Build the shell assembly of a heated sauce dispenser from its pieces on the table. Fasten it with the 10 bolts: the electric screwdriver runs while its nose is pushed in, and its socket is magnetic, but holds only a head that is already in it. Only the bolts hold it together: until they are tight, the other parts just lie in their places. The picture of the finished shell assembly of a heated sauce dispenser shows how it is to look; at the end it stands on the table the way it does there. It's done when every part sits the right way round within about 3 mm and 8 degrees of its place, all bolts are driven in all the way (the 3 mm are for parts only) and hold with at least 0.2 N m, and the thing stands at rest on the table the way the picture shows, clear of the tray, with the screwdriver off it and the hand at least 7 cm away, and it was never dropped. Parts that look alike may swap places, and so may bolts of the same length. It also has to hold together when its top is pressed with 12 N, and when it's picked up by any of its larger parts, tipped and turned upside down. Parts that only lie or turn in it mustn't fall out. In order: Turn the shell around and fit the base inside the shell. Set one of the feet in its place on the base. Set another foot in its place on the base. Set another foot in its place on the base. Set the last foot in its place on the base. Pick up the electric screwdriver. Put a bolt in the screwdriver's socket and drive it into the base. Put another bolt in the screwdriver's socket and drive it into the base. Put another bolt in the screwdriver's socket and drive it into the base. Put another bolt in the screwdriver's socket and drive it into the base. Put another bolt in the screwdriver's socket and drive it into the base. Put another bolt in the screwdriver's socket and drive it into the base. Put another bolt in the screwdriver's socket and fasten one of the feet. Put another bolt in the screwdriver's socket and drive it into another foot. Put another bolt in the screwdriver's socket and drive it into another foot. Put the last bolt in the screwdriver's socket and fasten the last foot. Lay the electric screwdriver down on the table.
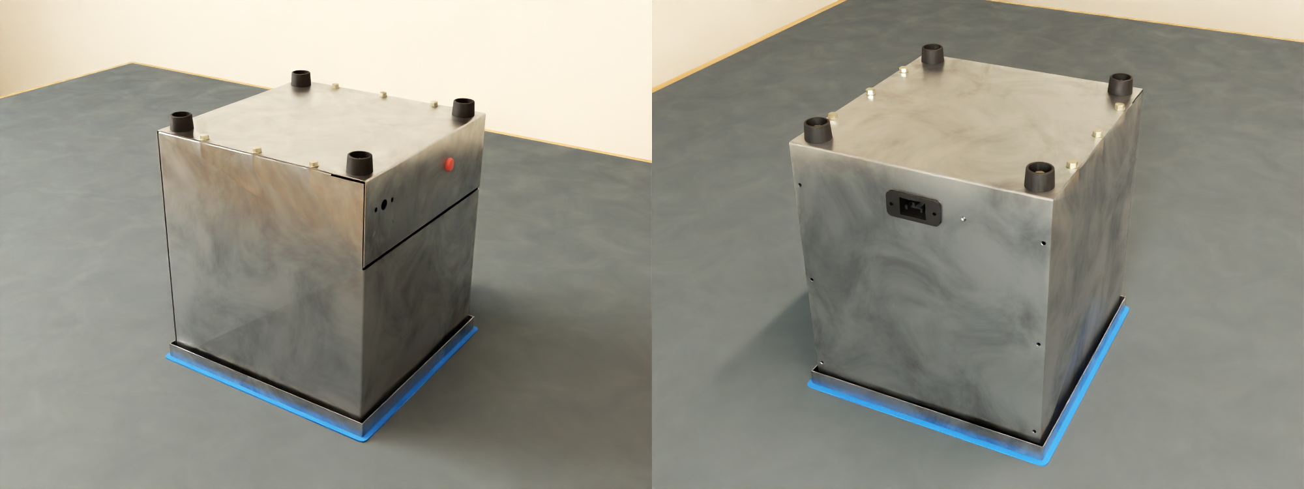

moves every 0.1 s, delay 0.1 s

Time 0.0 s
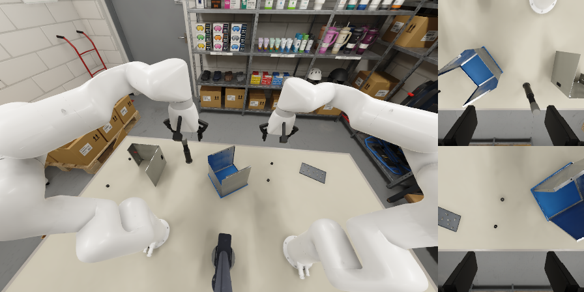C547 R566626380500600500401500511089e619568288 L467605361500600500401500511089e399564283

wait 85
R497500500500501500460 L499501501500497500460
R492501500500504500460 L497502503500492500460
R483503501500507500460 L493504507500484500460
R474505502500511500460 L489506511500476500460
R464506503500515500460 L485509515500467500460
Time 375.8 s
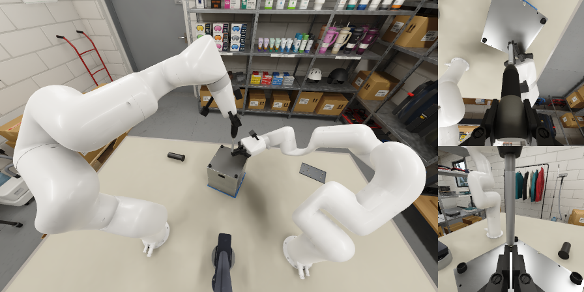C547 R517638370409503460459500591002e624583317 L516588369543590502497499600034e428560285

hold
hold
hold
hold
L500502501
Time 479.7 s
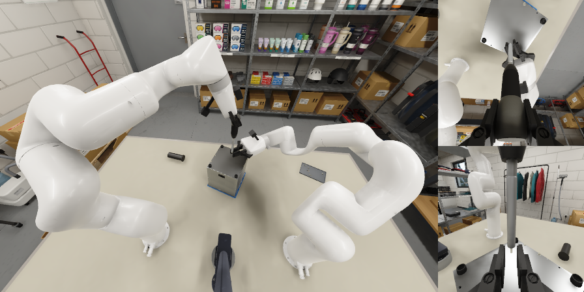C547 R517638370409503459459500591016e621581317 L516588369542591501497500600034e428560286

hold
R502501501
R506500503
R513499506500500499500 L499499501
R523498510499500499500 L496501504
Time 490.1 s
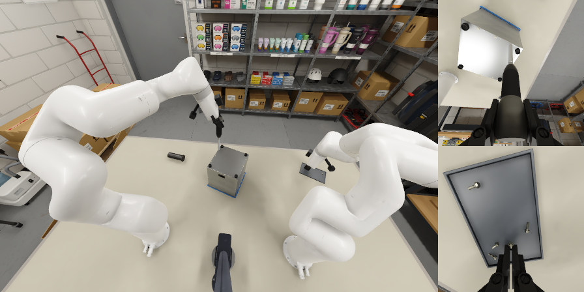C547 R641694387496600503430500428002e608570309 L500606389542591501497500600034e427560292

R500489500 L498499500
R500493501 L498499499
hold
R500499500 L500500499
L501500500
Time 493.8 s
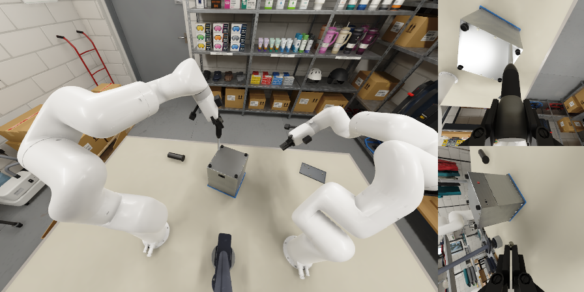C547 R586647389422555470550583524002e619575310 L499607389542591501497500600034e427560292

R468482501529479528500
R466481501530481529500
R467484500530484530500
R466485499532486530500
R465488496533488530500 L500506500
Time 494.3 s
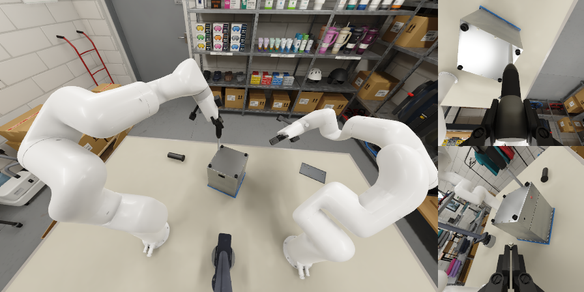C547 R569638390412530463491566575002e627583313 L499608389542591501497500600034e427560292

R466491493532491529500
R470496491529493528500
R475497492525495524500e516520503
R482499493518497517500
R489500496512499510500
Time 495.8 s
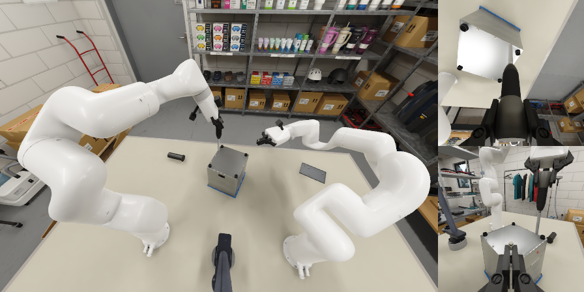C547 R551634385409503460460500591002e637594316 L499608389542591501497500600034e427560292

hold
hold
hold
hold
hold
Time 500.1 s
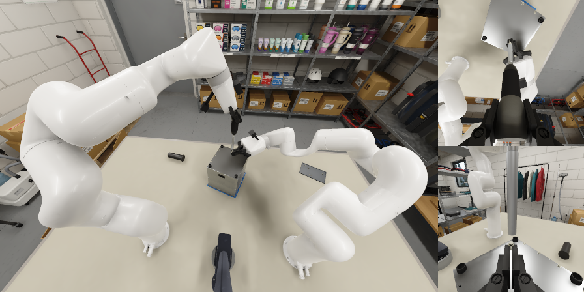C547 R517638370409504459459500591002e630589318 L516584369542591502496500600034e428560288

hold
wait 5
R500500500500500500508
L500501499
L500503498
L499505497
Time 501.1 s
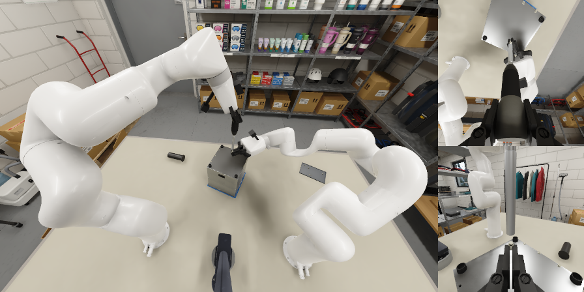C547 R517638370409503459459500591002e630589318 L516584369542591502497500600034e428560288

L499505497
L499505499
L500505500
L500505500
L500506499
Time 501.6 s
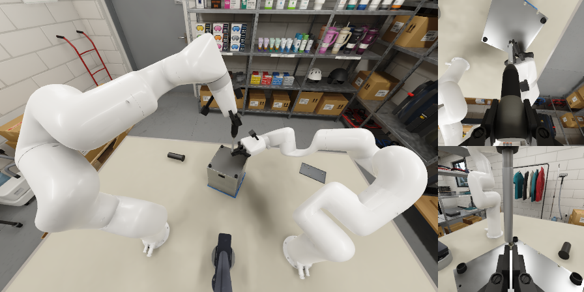C547 R517638370409504459459500591002e630589318 L516587368542591502497500600034e427560286

L500505499
hold
L500499500
L500494500
L500493502
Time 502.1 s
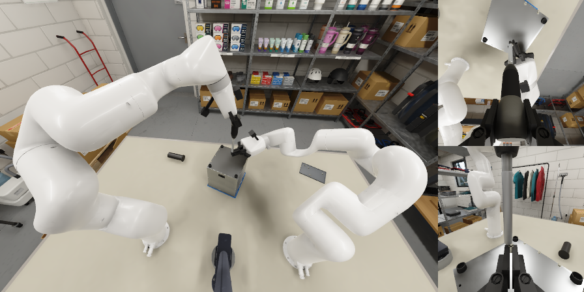C547 R517638370409504459459500591002e630588318 L516588368542591502497500600034e427560285

L500493504
L500496504
R500500500
L500498501
hold
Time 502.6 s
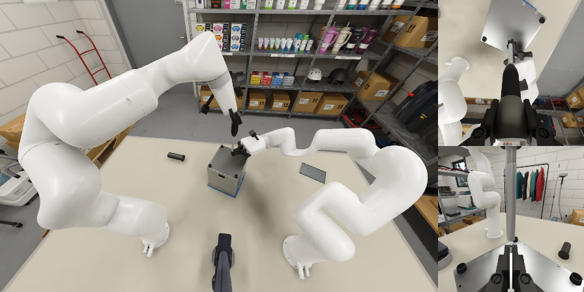C547 R517638370409503459459500591002e630589318 L516586369542591502497500600034e428560287

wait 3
L500500500
L500502500
L500504500
L500505499
L500506499
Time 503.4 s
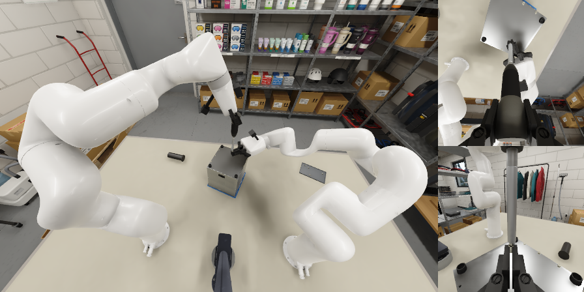C547 R517638370409503459459500591002e630588318 L516587370542591502497500600034e428560287

L500508499
L500508500
hold
L500505500
hold
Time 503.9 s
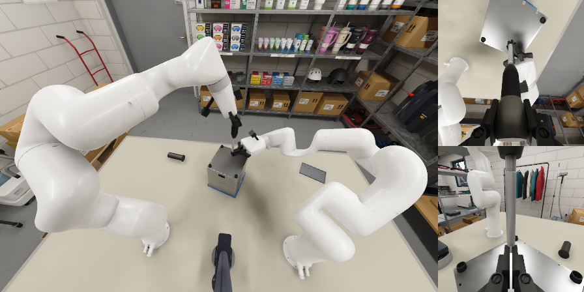C547 R517639370409504459459501591002e630588318 L516589369543590502497500600034e427560286

L500504500
L500501501
L500500501
hold
hold
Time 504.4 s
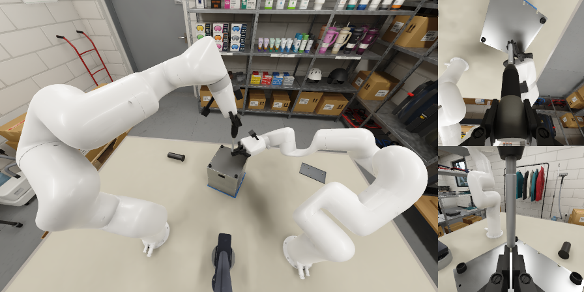C547 R517638370409504459459500591002e630588318 L516588370542591501497500600034e428560287

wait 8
R500499500500500501514 L500501500
R500499500500500501510 L500500500
L500498500
hold
hold
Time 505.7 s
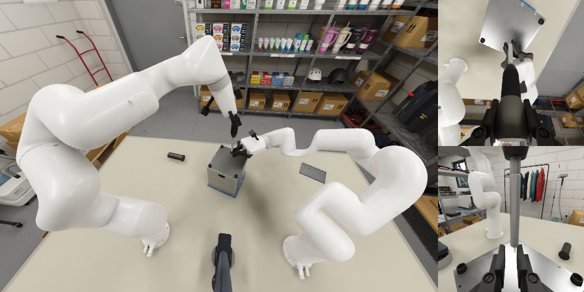C547 R517638370409503459459500591015e630589318 L516588370542591502497499600034e428560287

hold
R501501500
R505501501
R511500504
R521499509 L501500497
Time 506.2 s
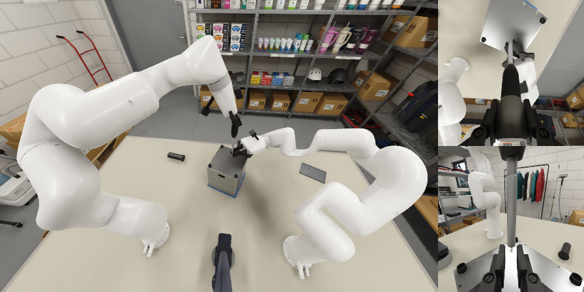C547 R518638370409503459459500591016e630589318 L517588370542591502497500600034e428560287

R529498513500500499500 L503503493
R538498516497501497500 L507506486
R541497517493501494493 L510509481
R543499516487502489500 L513513475
R541501514481503484500 L514516472
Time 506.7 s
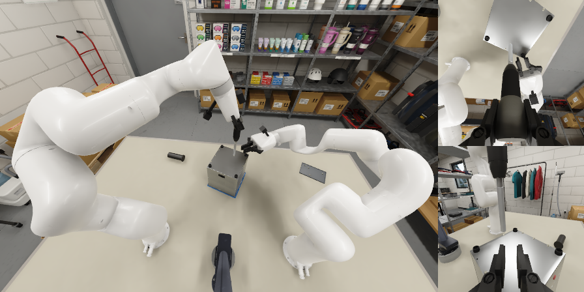C547 R533637377408505460461506592016e633589314 L519591364542591501497500600034e427560284

R538503510473505478500 L514517473
R536505509469508474500 L512515477
R535507507467510473500 L508512484
R535510505466513473500 L505509489
R535511502466515473500 L502504496
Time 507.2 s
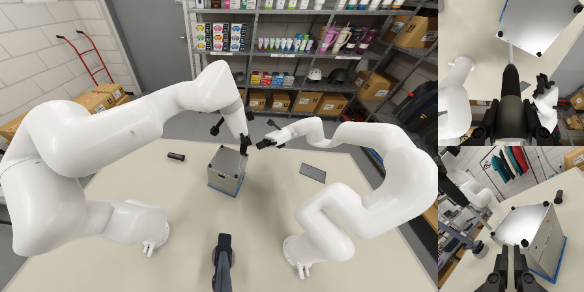C547 R553639383409524465485559579008e627580309 L526599352542591501497500600034e426562276

R534512501467516473500
R533513500468518475500
R534514500468521475500 L500499500
R533513500469523476500
R533514499470524476500
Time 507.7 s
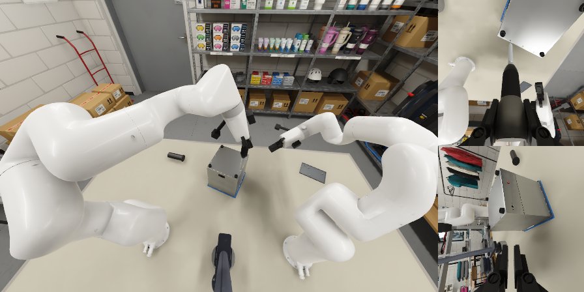C547 R571645383416546472539588528008e618572305 L526600351542591502497500600034e425562276

R535514499471526476500
R535514499472528477500
R535514500473530478500
R535514499475531480500
R535514499476533480500
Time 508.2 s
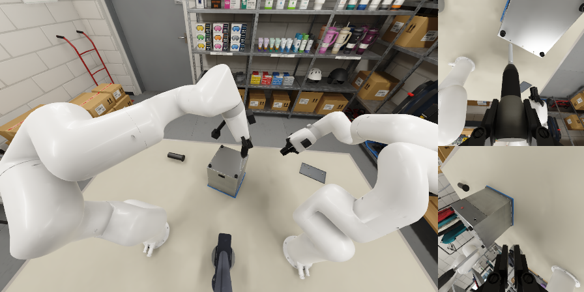C547 R589652383428566480567562460008e610568301 L526600351542591502497500600034e425562276

R536513500477534480500
R534514499479535482500
R535514500480537482500
R536514500482539483500
R534513500483539484500
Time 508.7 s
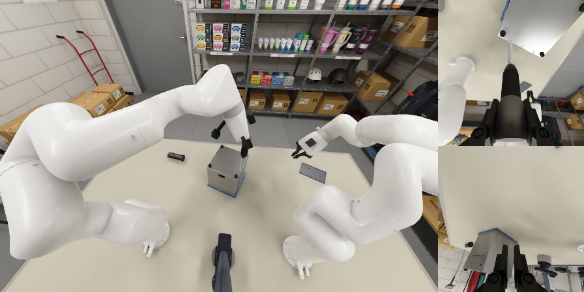C547 R608660383444582491537515408008e606565298 L526600351542591502497500600034e425562276

R534512499485540485500
R534513499487541486500
R534513500489542487500
R535513500490544488500
R535513499492543489500
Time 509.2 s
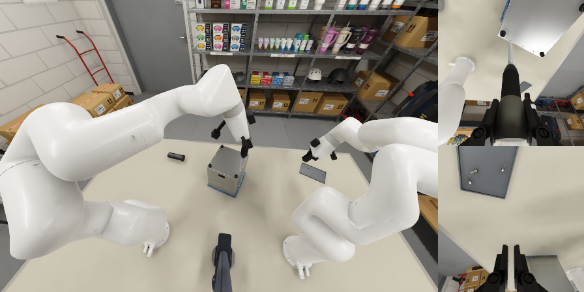C547 R626666383464593501465488407008e603564296 L526600351542591502497500600034e425562276

R535514500494544490500
R535514500496545490500
R534514500498546491500
R535514499500545492500
R534515499502543493500e507502502
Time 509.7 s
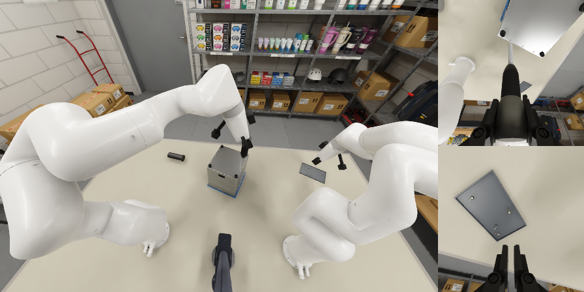C547 R644673383486598512408491462008e603564296 L526600351542591502497500600034e425562276

R533519499503539495500
R532524499504533496500
R527527500503524497500
R519527499502514498500
R513523499501507499500
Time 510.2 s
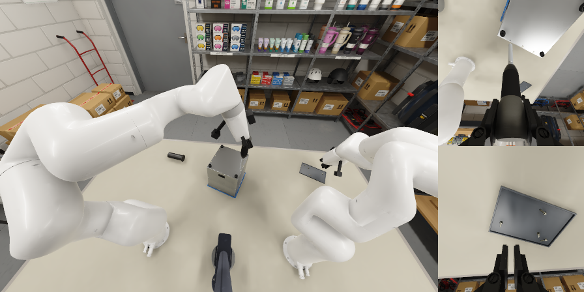C547 R661683382504598519403499524008e609567300 L526600351542591502497500600034e425562276

R508518499
R503510501
hold
hold
hold
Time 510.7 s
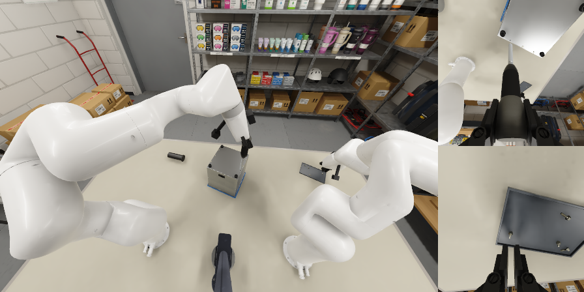C547 R665691382506598520405500530008e613570304 L526600351542591502497500600034e425562276

hold
hold
hold
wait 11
L500500500
R500502500500501500500 L499502500
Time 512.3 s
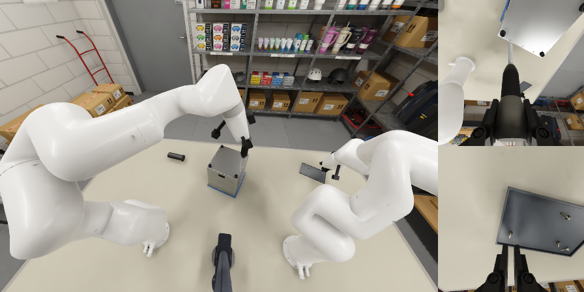C547 R665691382506598520405500530008e613570304 L526600351542591502497500600034e425562276

R501504500 L499504500
R501508499500502500500 L499507500
R501509500 L500507499
R500510500500502500500 L500506499
R501508500 L500504499
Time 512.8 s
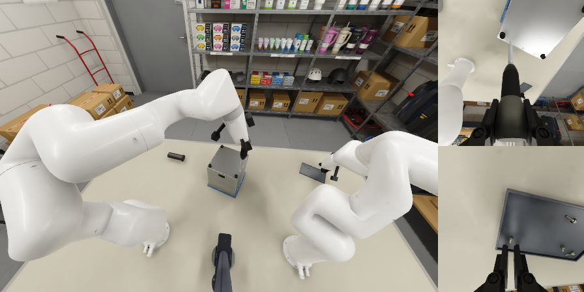C547 R665694382506598519405500532008e614571305 L526603351542591502497500600034e425562275

R501506499 L500503500
R500505500 L500502500
hold
L499501500
R500502500
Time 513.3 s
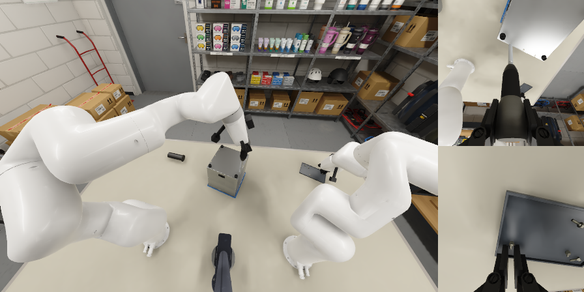C547 R665696382507598519406500533008e615572307 L526605351542591502497500600034e425562275

L500499500
L501499500
L501499501
hold
L499499502
L499499500
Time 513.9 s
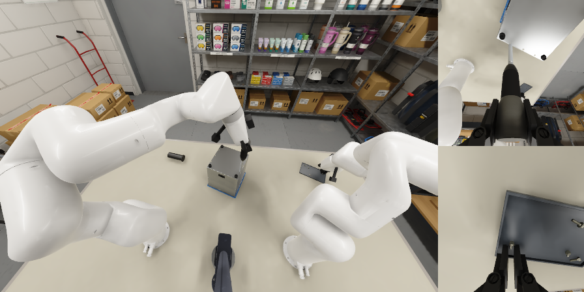C547 R665696382507598519406500533008e615572307 L526605351542591502497500600034e425562275

hold
L500500499
hold
hold
hold
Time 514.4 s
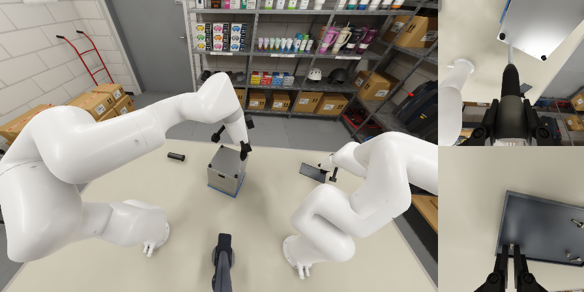C547 R665696382507598519406500533008e615572307 L526605351542591502497500600034e425562275

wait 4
R500502500500500500495 L500500500
L500501500
L500502500
L500503500
L499502500
L499501500
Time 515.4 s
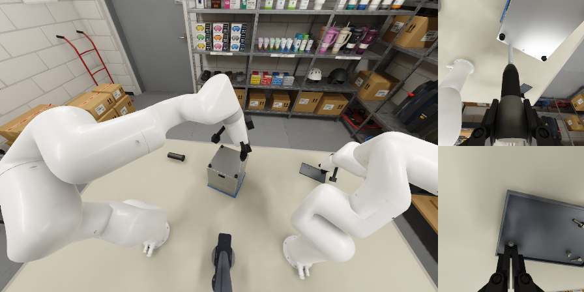C547 R665696382507598519406500533002e615572307 L526606351542591502497500600034e425562275

hold
L499500500
R499501500500500500506 L500500499
R499499500
R499496500 L501500499
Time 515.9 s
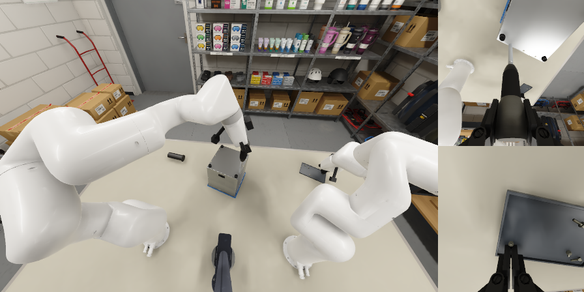C547 R665696382507598519406500533002e615572307 L526606351543590502497500600034e425562274

R499491500 L501500501
R500486500
R500486500 L499500502
R500488500
R500491500 L498500500
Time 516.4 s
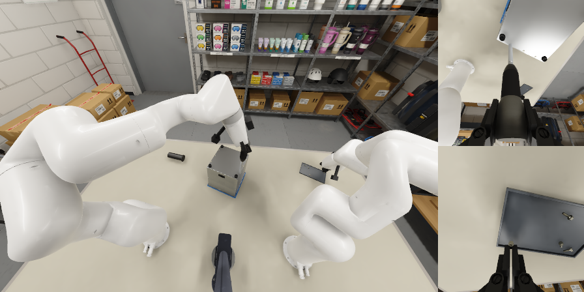C547 R665691382507598519406500533002e613570305 L526606351542591501497500600034e425562275

R500495500
R500497500 L500500499
hold
hold
L500500500
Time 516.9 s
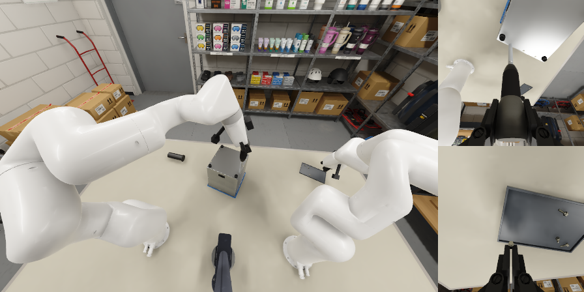C547 R665689382507598519406500533002e611569304 L526606351543591502497500600034e425562274

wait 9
R500497500500499500500 L500501500
R499492500500497500500 L500502500
R496484501499492501500 L500503500
R493478501498484502500 L500505500
R489473502497475503500 L500506500
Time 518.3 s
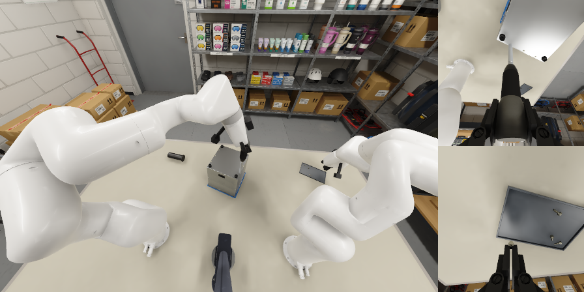C547 R664685382504598519403499526002e610568302 L526606351542591501497500600034e425562274

R483473502496466504500 L500506500
R477476503496460506500e499497491 L500506500
R474478503498456507500
R471483502500456508500
R467485503502456509500
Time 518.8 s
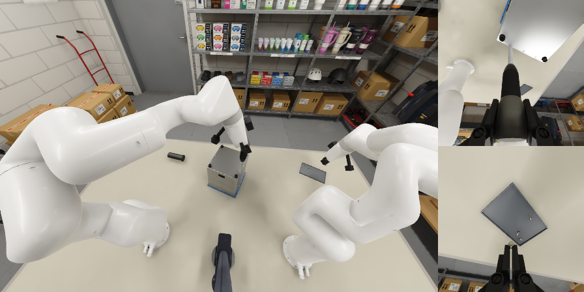C547 R653673383486598512408492461002e608566297 L526607351542591501497500600034e425562275

R467485503503457509500
R467487502505457510500
R466488502507457511500 L500506500
R467488502508458512500
R466486503510458513500
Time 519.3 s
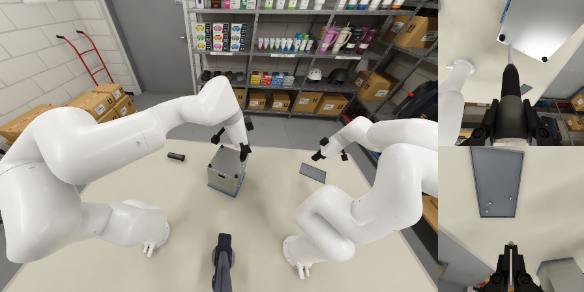C547 R636665384465594502463488408002e609566298 L526607351542591501497500600034e425562275

R466487503512459514500e511505503
R466487503514460515500
R467487503515461516500
R467486503517462517500
R467487502518463517500 L500506500
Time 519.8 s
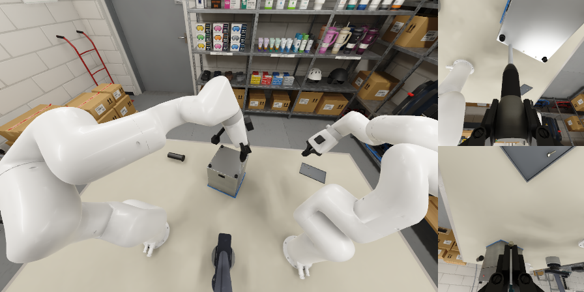C547 R619658386446584491534512407002e613568300 L526607351542591501497500600034e425562275

R468487502520465518500
R467487503521466519500
R468487503522468520500e518511505
R468486503524469520500
R469486503525471520500
